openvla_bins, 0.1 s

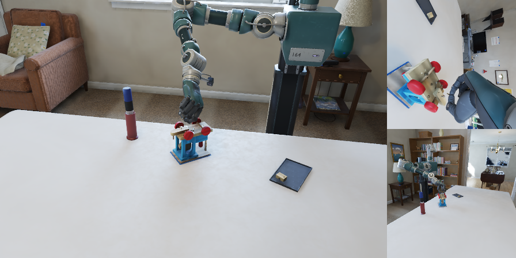R -37 -25 1053, -53 84 13, 52 44 -73, 0, tips 18 41 106, 19 53 108, 7 45 63, -10 43 56, -22 42 51. Base. Camera 662, 1 -86 -51

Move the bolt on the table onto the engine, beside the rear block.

128 128 128 126 125 132 0 128 128 128 128 128 128 128 128 128 128 128 128 128 128 128 128 128 128
